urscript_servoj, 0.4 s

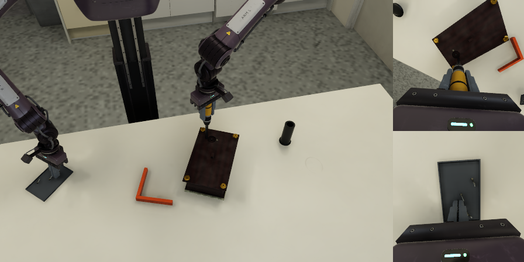R joints 52 53 -114 84 -29 -28 -23, 367 -348 17, 15 -14 -98, -66 -75 0, 2. L joints 72 57 -100 113 -70 -18 -9, 372 230 216, -1 0 -100, 46 -89 -1, 30. Torso joints 912. Base. Camera 1161 30 1100, -63 13 -77, 21 98 -1
servoj([0.9149, 0.9261, -1.9844, 1.4599, -0.5044, -0.4800, -0.4054]) # right
rq_move(251) # right
servoj([1.2653, 0.9959, -1.7528, 1.9683, -1.2292, -0.3133, -0.1655]) # left
rq_move(185) # left
set_torso([0.912])
set_base([0.000, 0.000, 0.0000])

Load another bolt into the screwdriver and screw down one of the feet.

servoj([0.9137, 0.9212, -1.9838, 1.4536, -0.5029, -0.4773, -0.4053]) # right
rq_move(255) # right
servoj([1.2541, 0.9978, -1.7587, 1.9597, -1.2069, -0.3198, -0.1794]) # left
rq_move(255) # left
set_base([0.000, 0.000, -0.0002])
